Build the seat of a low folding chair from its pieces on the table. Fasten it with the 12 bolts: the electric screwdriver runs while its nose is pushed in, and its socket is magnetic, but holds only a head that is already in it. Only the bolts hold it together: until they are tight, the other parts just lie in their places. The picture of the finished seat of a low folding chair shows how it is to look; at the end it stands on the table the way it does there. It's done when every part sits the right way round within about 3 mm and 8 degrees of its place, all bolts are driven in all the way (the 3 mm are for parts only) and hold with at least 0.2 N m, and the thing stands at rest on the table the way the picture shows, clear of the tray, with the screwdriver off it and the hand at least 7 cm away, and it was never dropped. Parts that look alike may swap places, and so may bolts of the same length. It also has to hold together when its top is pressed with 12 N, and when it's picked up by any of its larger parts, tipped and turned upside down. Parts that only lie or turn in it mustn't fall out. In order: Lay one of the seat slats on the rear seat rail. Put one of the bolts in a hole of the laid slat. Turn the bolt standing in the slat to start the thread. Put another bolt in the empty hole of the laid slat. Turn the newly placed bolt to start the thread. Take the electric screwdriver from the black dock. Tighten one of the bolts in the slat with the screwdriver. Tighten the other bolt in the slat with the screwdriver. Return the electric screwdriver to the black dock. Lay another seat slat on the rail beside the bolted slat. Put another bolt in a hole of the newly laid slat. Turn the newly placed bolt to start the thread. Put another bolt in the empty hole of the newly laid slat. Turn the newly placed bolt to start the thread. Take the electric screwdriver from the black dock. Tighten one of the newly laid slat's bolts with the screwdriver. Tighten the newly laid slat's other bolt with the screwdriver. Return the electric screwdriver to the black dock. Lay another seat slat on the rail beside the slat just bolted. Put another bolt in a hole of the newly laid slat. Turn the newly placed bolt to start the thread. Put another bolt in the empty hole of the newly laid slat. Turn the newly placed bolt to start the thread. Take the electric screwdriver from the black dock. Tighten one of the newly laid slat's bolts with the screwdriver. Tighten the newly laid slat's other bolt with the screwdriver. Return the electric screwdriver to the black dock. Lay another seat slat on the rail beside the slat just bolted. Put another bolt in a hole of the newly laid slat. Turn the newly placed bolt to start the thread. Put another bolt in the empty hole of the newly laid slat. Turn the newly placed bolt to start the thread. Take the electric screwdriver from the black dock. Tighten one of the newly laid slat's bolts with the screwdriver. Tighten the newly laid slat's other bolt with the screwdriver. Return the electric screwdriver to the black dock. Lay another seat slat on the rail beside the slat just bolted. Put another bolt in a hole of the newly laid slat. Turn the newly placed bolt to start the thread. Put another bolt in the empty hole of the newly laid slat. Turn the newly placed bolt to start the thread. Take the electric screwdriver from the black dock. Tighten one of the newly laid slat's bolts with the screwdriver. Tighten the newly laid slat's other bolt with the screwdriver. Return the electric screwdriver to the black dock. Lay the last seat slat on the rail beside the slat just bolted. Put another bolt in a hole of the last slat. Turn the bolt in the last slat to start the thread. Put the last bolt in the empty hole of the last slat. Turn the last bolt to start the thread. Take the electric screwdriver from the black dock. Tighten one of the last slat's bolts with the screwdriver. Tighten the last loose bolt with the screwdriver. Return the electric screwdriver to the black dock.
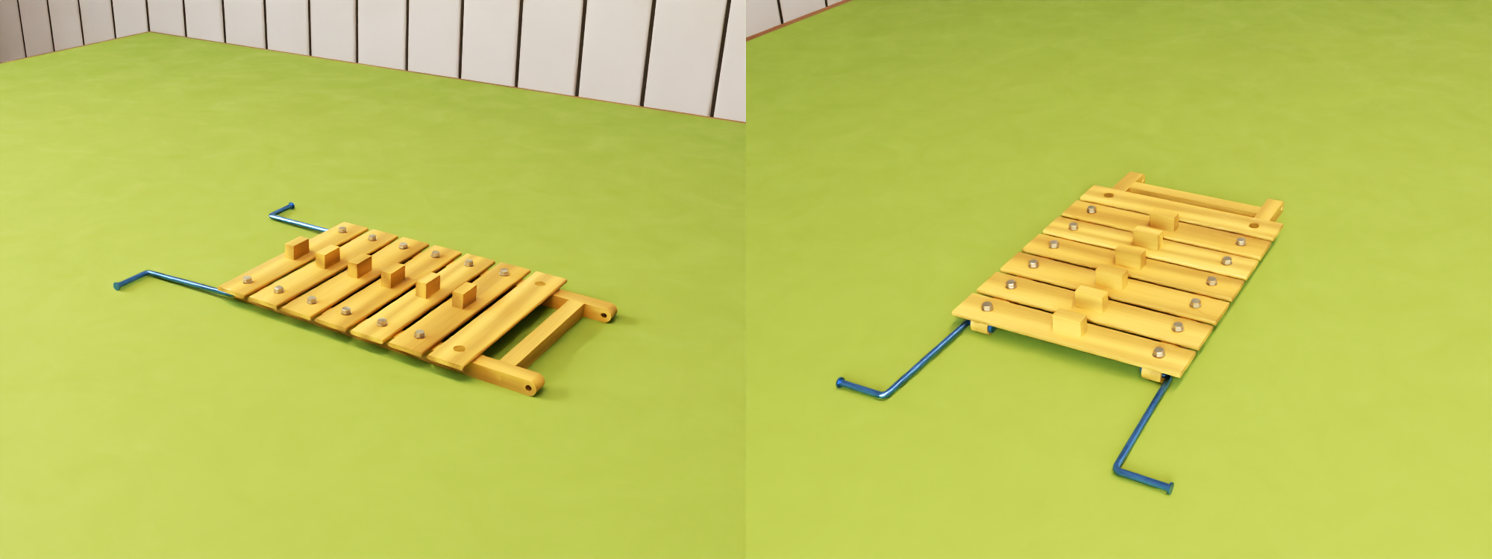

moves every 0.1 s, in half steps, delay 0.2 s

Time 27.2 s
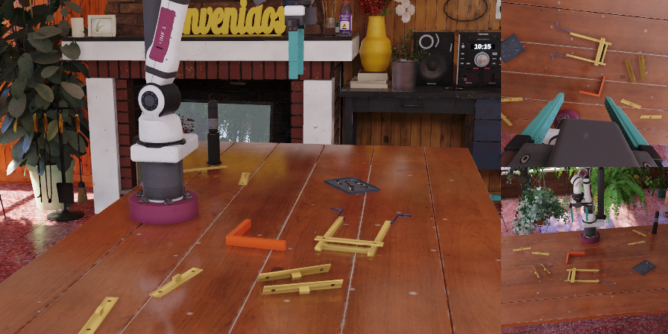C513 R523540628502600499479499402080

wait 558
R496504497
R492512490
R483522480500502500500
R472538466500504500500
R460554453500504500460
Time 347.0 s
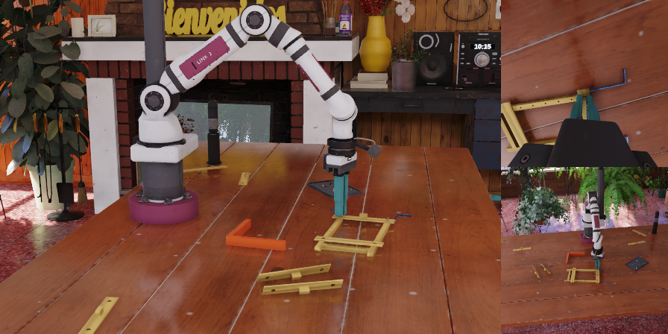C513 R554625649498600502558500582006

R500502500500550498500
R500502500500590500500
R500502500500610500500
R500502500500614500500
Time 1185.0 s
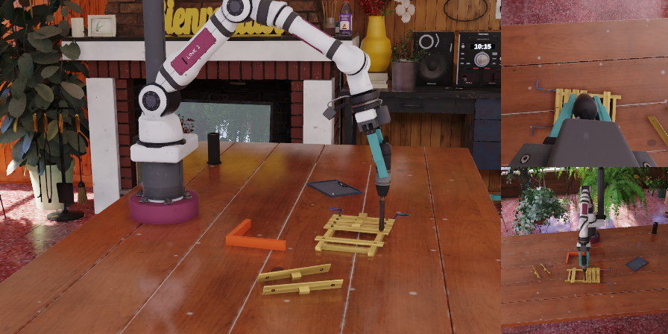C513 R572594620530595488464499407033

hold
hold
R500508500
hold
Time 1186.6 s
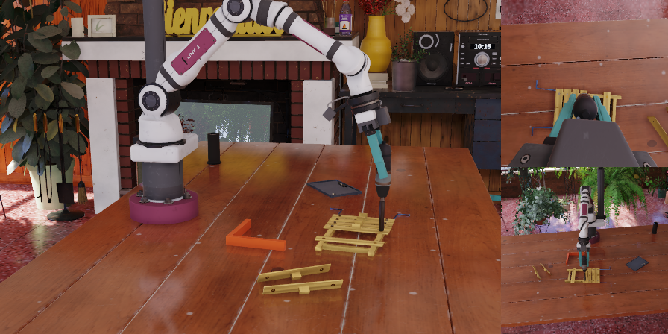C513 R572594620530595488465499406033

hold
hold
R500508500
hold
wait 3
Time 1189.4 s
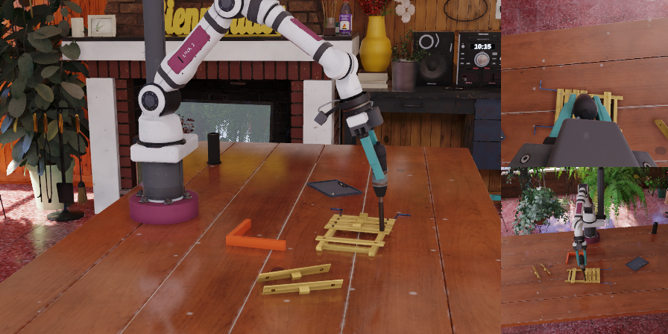C513 R569594616540592498466513407033

R482506480514500491500
R482506478514500489500
R482508478514502491500
R483506480514500491500
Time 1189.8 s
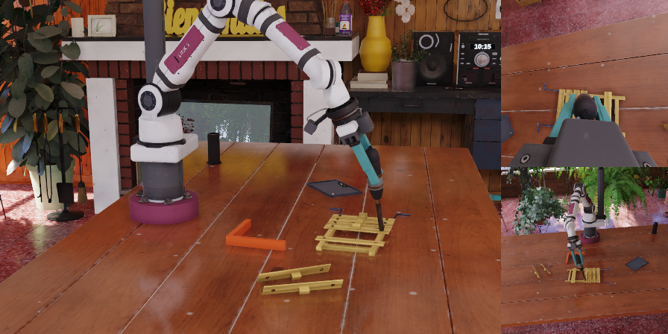C513 R565595613550586509468528410033

R485504485510500492500
R488502489507500495500
R493498493
R497492495
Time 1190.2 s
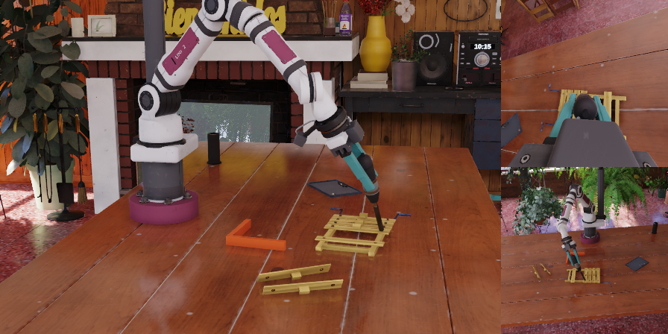C513 R563596609556581517470539413033

R495486495
R493482495
R495484495500500498500
R497488495
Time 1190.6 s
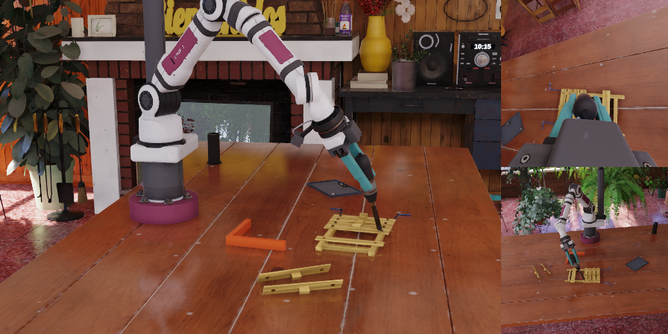C513 R561595608556581518470540413033

hold
hold
hold
hold
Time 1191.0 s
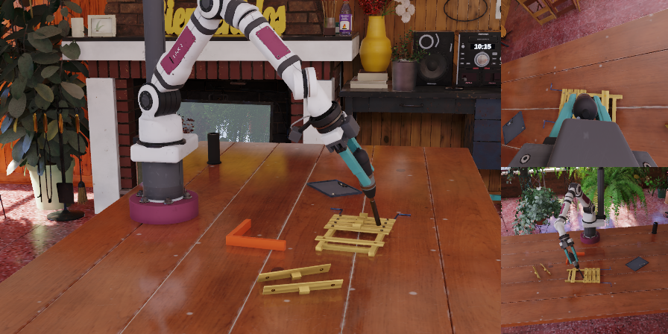C513 R560593607557580518471540413033

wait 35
R502496509
R504496521500498500500
R509494538500494502500
R512490555500490502500
R514488572500488502500
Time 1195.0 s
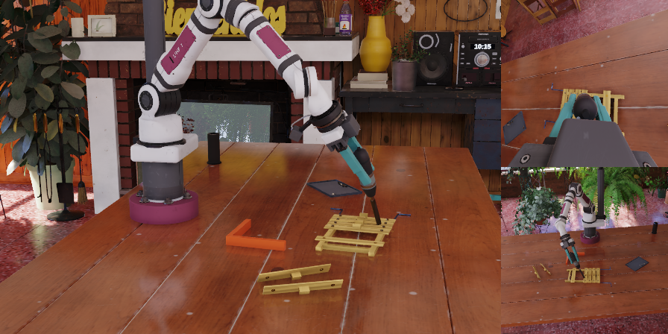C513 R561593610556581518471540413033

R514488584500486502500
R515490589498484502500
R515492589497482504500
R513490588499482504500
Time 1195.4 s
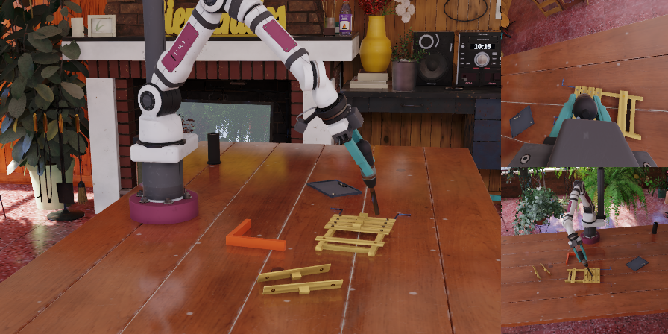C513 R564591624554582521477538410033

R511488590500482502500
R506486591498482502500
R501486590497480504500
R499486589497480504500
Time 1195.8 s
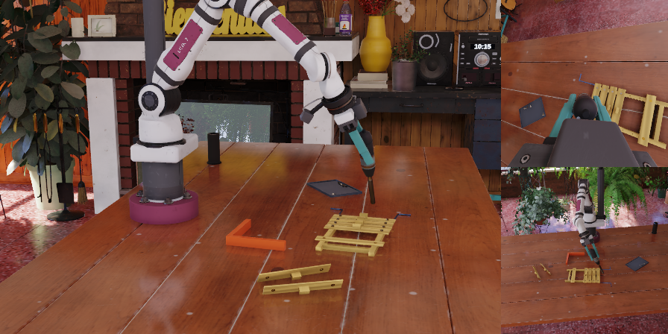C513 R567589643549583526488536407033

R497486587498480502500
R495484589498480502500
R493482588497478504500
R491486586497478504500
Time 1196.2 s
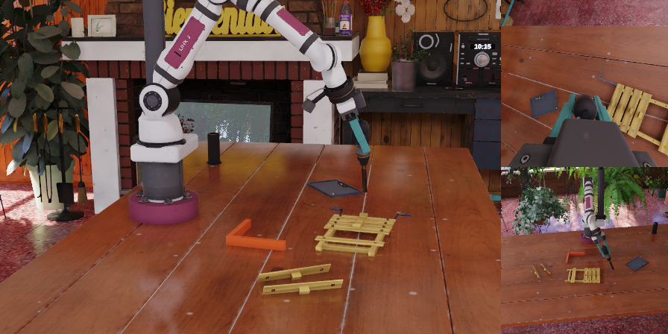C513 R567586664542586530502532405033

R491490586498480502500
R487490585496480501500
R483488586496478501500
R479486588496478501500
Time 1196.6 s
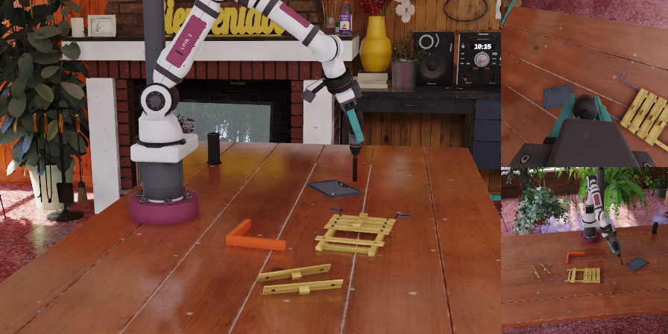C513 R565584682536587533516529406033

R478486589498478502500
R474486589498478500500
R472490588496478499500
R472492588496478501500
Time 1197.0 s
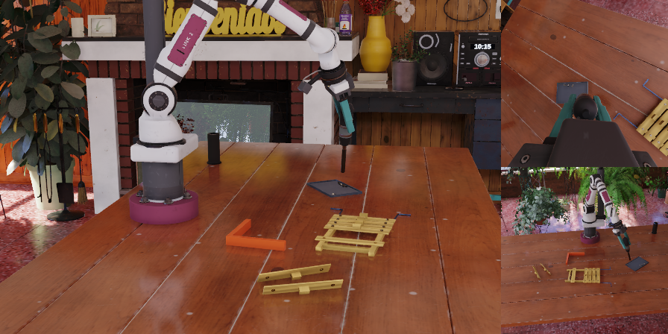C513 R561581701529589535531526408033

R473492586496478501500
R471492584496478499500
R468490581496478499500
R462488578496478499500
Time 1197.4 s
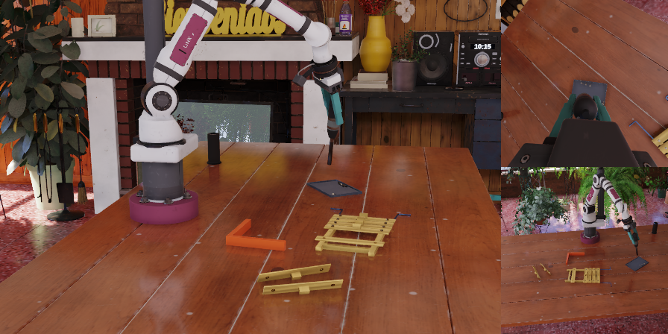C513 R555580720524591535545522413033

R456488577496478499500
R454488577496478499500
R453488574498480500500
R453488572498480498500
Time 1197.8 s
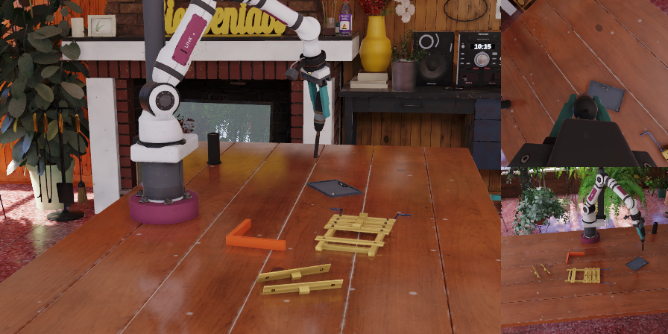C513 R546578736519592534558518421033

R455488575496478497500
R453488572496478497500
R448490569496480497500
R444490568498480498500
